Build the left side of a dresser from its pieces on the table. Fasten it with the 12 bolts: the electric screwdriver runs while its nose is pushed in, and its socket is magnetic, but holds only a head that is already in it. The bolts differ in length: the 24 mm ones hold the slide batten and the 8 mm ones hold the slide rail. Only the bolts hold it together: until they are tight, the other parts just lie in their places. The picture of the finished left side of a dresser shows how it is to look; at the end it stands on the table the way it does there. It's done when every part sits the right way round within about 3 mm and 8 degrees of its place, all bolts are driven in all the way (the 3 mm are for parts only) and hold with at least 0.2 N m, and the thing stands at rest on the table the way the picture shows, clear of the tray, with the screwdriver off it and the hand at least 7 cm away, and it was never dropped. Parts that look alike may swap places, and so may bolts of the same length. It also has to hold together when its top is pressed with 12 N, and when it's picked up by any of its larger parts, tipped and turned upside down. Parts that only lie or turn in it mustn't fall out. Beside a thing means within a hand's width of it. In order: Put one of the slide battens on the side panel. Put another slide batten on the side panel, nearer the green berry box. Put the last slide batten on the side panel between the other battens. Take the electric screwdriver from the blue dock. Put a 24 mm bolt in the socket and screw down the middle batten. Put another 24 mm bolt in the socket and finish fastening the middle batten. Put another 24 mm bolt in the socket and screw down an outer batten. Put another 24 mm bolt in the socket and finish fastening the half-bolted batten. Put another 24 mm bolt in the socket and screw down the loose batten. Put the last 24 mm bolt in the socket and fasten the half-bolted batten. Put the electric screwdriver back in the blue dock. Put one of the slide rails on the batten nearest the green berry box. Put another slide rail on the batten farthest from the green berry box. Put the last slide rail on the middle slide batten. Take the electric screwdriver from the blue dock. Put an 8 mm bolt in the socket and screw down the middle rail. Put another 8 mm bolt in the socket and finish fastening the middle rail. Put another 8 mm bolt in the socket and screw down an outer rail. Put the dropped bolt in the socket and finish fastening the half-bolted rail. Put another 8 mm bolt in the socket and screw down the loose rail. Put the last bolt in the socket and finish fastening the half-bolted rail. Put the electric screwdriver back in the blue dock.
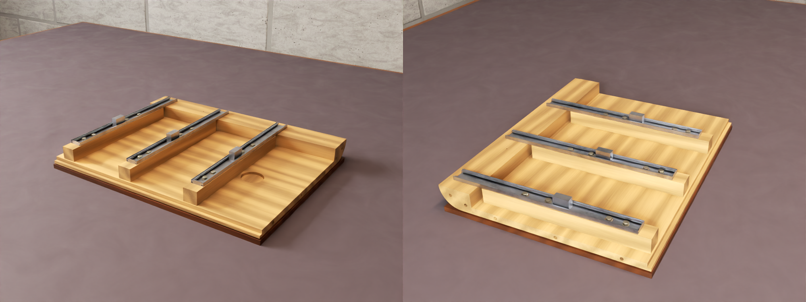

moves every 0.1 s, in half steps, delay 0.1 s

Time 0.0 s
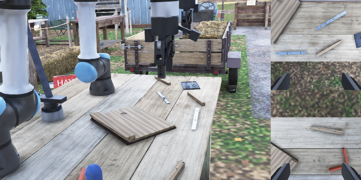C517 R513558458500600500466500406085 L554547599500600500534500594086

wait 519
L500502502500500500460
L499508512500502500460
L496518524500506500466
L493528543500510500500
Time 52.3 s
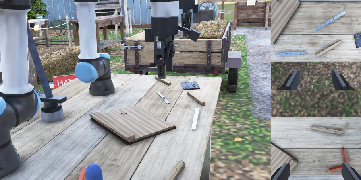C517 R513558458500600500466500406085 L554548600500600500534500594044

L490538557500514500500
L487550571500516500500
L483554579500518500500
L484556585500518498500
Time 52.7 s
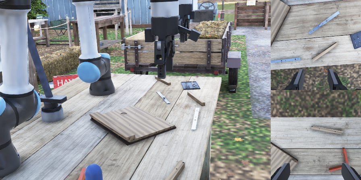C517 R513558458500600500466500406085 L552557612499600500543501590043

L486556585502518498500
L486558583502518500500
L484560587502520500500
L484558587502520500500
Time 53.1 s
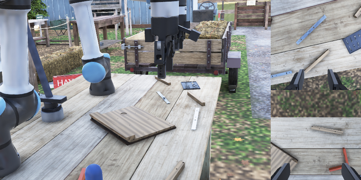C517 R513558458500600500466500406085 L549569630499600499555501583043

L486556587502518500500
L486556587502518498500
L486556585502518498500
L486556585502520500500
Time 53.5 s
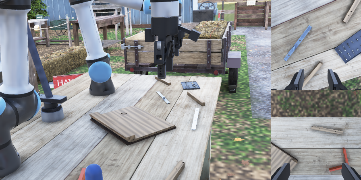C517 R513558458500600500466500406085 L545584652500600499568501573043

L484556585502520500500
L484556585502518500500
L484558587502518500500
L484560587502518500500
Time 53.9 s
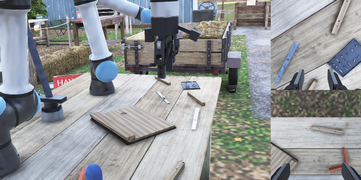C517 R513558458500600500466500406085 L543595668499600499577501564043

L482560585502520498500
L482558583502520498500
L484558585502518500500
L488556585502518500500
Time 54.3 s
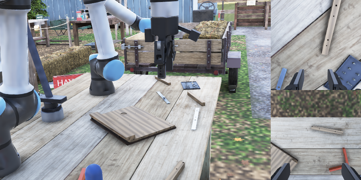C517 R513558458500600500466500406085 L539608687500600499586501551043

L492552583502518500500
L491548575502516500500
L490538563504514500500
L493528545504510500500
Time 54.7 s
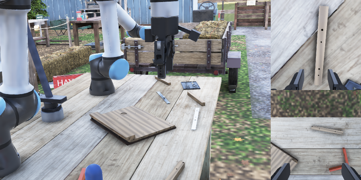C517 R513558458500600500466500406085 L536619704500600498592501540043

L498518526
hold
hold
hold
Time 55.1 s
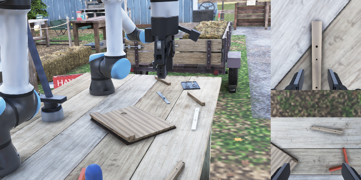C517 R513558458500600500466500406085 L536624711500600500593501536043

L500500500500500500500
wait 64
L500502500
L502510500
L502520500
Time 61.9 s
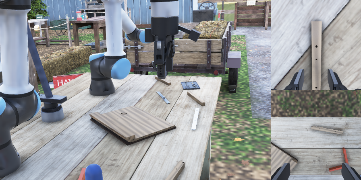C517 R513558458500600500466500406085 L536624711500600500593500536043

L502530500
L502532498
L500524498
L500514500
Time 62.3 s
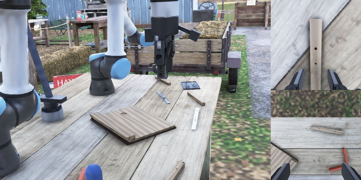C517 R513558458500600500466500406085 L536629711499600500593501536043

hold
hold
L500500500500502500460
L500500500500502500460
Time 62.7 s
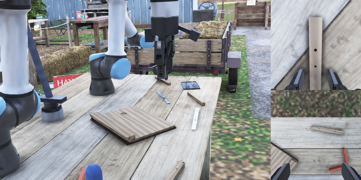C517 R513558458500600500466500406085 L536631711500600500593500536043

L500500500500500500465
hold
hold
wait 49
L498494500
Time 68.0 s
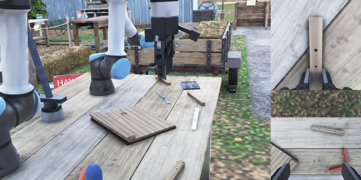C517 R513558458500600500466500406085 L536631711500600500594500535018

L498484498
L497470492500498500500
L495458486500494500500
L490446473500490500500
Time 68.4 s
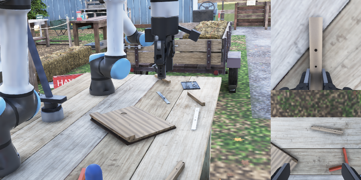C517 R513558458500600500466500406085 L535626710500600500593500536018

L487436455500486500500
L482436437500480500500
L475442426498474502500
L470450416498470502500
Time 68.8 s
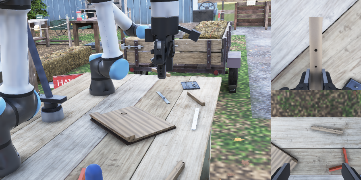C517 R513558458500600500466500406085 L532613699501600501588499548018

L470462412498470502500
L469468406498468500500
L469474402496468500500
L467480400498468502500
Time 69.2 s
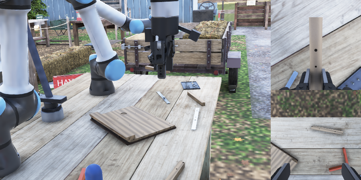C517 R513558458500600500466500406085 L525605679501600501574499567018

L467484400498468502500
L469486400498466500500
L469488398496466500500
L467490398496466500500
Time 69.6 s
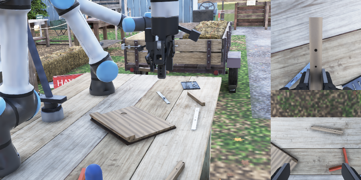C517 R513558458500600500466500406085 L518602658500600501555499583018

L467492398498466500500
L467494400498466500500
L467496398496466502500
L467500400496468502500
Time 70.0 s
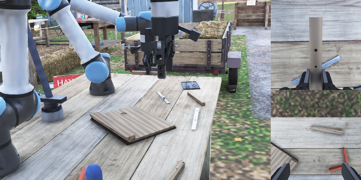C517 R513558458500600500466500406085 L510600636500600501532499595018

L465502400498466500500
L465504400498466500500
L467506400498466500500
L467512400496466500500
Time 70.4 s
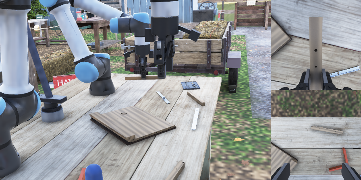C517 R513558458500600500466500406085 L502600615500600501507499600018

L469514400496466500500
L469516400498468500500
L471518400498468500500
L469524402496466500500
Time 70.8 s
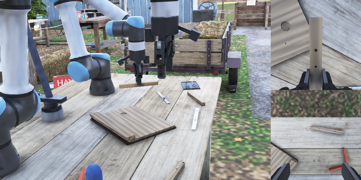C517 R513558458500600500466500406085 L495603594500600502482498598018

L467530406496468500500
L469540406496470500500
L474548410496470500500
L474552422498474502500
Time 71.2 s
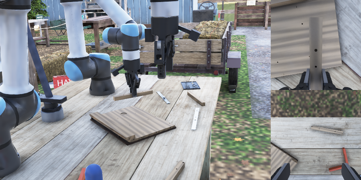C517 R513558458500600500466500406085 L488610574500600501460499591018

L475548436498478500500
L483538453496484500500
L488528469496490500500
L495514484
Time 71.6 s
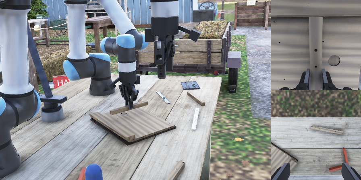C517 R513558458500600500466500406085 L484619561500600501446499584018

hold
hold
hold
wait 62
L498502506
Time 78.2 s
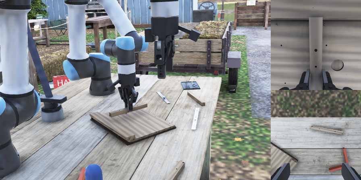C517 R513558458500600500466500406085 L483620560500600500446500584018

L497506512
L491508517
L485510519
L489514517
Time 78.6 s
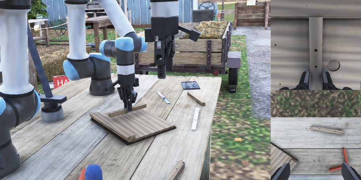C517 R513558458500600500466500406085 L482622563500600500446500584018

L493518513
L496516506
L498514502
L500510500
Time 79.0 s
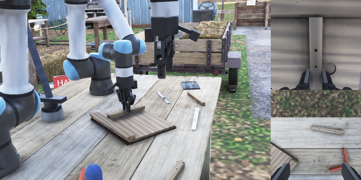C517 R513558458500600500466500406085 L481625565500600500446500584018

L500506500
L500506500
L502506498
L500506498
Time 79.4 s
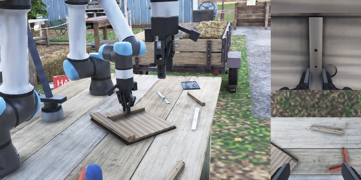C517 R513558458500600500466500406085 L481627565500600500446500584018

hold
hold
hold
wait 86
L500502500500500500515
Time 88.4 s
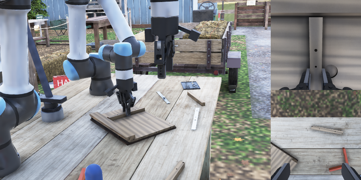C517 R513558458500600500466500406085 L481627565500600500446500584018

hold
hold
hold
L500498500
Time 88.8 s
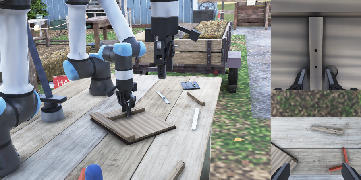C517 R513558458500600500466500406085 L481627565500600500446500584033

L500490500
L502478502500498500500
L508464505500496500500
L521454511500492500509
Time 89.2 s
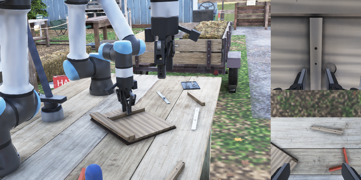C517 R513558458500600500466500406085 L481624565500600500445500583033

L539448517500486502500
L558448524500478502500
L576456531500470500500
L587468536502466500500
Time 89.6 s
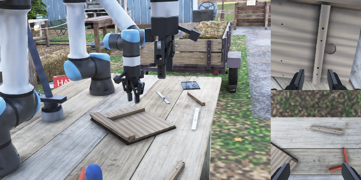C517 R513558458500600500466500406085 L493612571500600499432500573042

L595478539502466500500
L597486541502464500500
L599494543502462500500
L597500541502464500500
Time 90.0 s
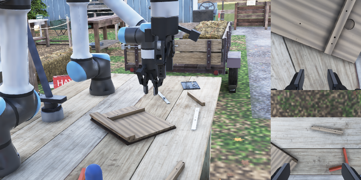C517 R513558458500600500466500406085 L514609579499600500415499552042

L599504543502464498500
L599506543500462498500
L597508541500464498500
L599514543502464498500
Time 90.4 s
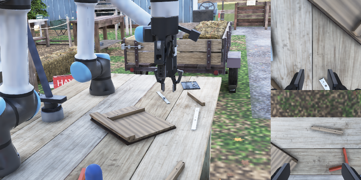C517 R513558458500600500466500406085 L534610587499600499404499529042

L597518541502464498500
L599522539500464500500
L593528538500466498500
L585536536500468498500
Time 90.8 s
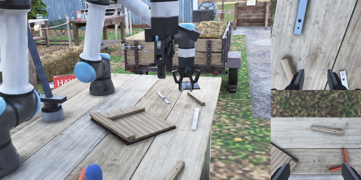C517 R513558458500600500466500406085 L555614596499600500400499503042

L572540529500472498500
L560538524502476498500
L541528515502484498500
L523518508500492498500
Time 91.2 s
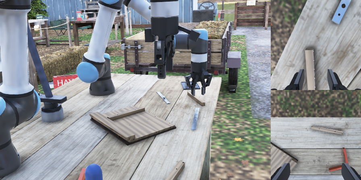C517 R513558458500600500466500406085 L571622602499600500402499482042

L508508503
hold
hold
hold
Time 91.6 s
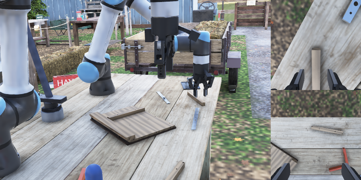C517 R513558458500600500466500406085 L572623603500600500402500481042

hold
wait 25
L500506498
L500514496
L500524496
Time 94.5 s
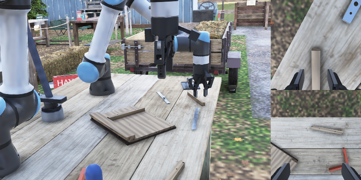C517 R513558458500600500466500406085 L572624602500600500402500481042

L500532496
L502530498
L502518500
L502508500
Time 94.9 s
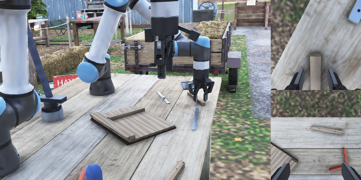C517 R513558458500600500466500406085 L572630602500600500402500481042

hold
hold
L498500500500500500460
L500500500500500500460
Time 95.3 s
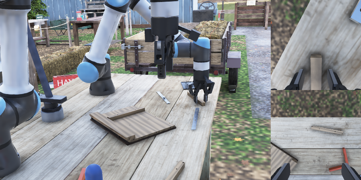C517 R513558458500600500466500406085 L572631602500600500402500481040

L500500500500500500471
hold
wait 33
R500500500500500500460 L500500500
R499504508502502498460 L500496500
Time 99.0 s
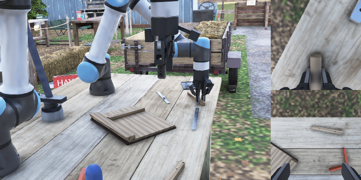C517 R513558458500600500466500406085 L572631602500600500402500481017

R499510520506506494460 L500488498
R499520538511514487483 L497472490500500502500
R494532559517520481500 L493458482500498504500
R493540573522524476500 L484450465498498506500
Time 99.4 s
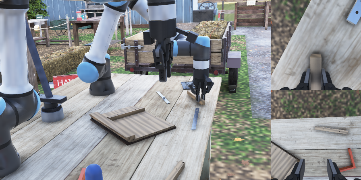C517 R513561463505600504461506408040 L572628601499600500402499481017

R494544583526530472500 L472448446497500510500
R492544589528532470500 L463450426497498512500
R492544593528532468500 L456454411495498516500
R492546591528532468500 L453464407493498519500
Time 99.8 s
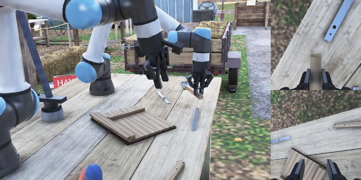C517 R512570480526595518446530421040 L566617590493600498402493479017

R490548589528532468500 L453468405493498519500
R488550591528532468500 L453468403493498519500
R490550589528530468500 L455470403493498519500
R492550589528530468500 L455476405493498519500
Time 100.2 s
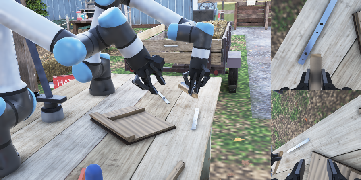C517 R511582502555580525439559446040 L554608567479598494405478478017

R494550587528532468500 L453482405493498519500
R498548584528530470500 L453482403493498519500
R501548578526526472500 L453484399493498519500
R508540562519518479500 L455488399493496519500
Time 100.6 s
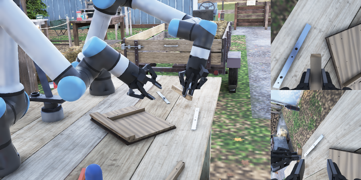C517 R510591518574563524444577470040 L545604549468594490408467478017

R515534545513512485500 L455494399493496521500
R518524525507506489500 L460498409493498519500
R515516511 L464502420495498514500
R510508503 L472504440495498510500
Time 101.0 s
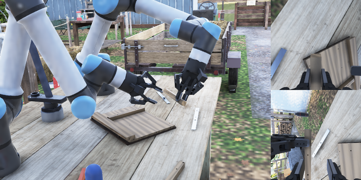C517 R513598528583551521451586483040 L534602526455588486414453478017

L481506461497498508500
L491502483
L498502496
hold
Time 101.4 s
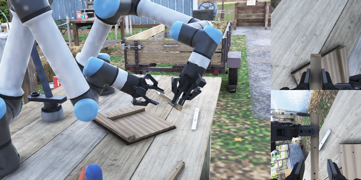C517 R514599528583551522452586483040 L530603518452586484417449478017

hold
L500500500
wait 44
R506502504
R514506505502500500500
R523512508
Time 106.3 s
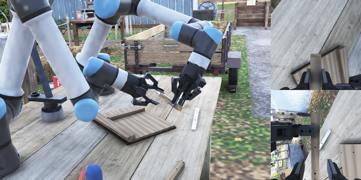C517 R514599529583551522452586483040 L530603518452586484417449478017

R529516512
R529516512
R525514508
R518510505
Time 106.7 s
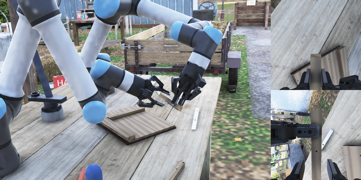C517 R520602531583551522452586484040 L530603518452586484417449478017

R510508501
R506504500
R504502500
hold
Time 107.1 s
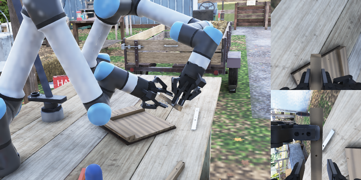C517 R523604532583551522452586484040 L530603518452586484417449478017

R500500500500500500460
hold
hold
hold
